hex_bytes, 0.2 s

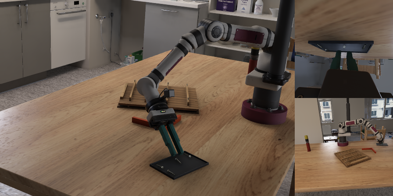R 119 536 1099, 38 58 -72, 88 0 47, 13. Camera 567, 2 32 95, 100 -6 0

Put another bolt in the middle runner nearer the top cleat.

82B7FE81E7CA7E77EBD5C
